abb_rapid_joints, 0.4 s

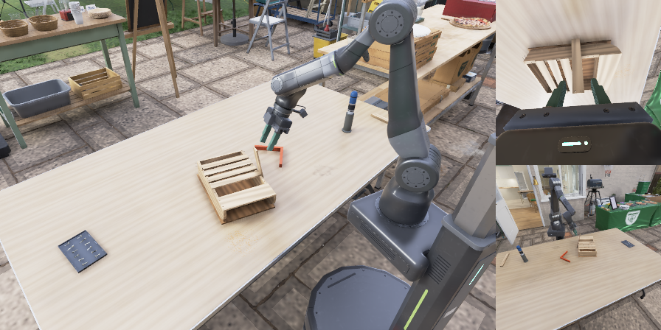R joints -35 30 92 26 46 112, 455 294 970, 2 40 -92, -100 6 0, 48. Torso joints 454. Base. Camera -418 810 1645, 71 -36 -61, -45 -89 0
MoveAbsJ [-35.3,30.0,91.8,25.8,46.0,112.4], vmax, fine, tool0;
g_MoveTo 48.0;
Set_torso [453.6];
Set_base [0.0,0.0,0.0];

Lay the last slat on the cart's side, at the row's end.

MoveAbsJ [-18.1,36.4,97.8,67.8,48.9,62.4], vmax, fine, tool0;
Set_base [0.0,0.1,0.0];
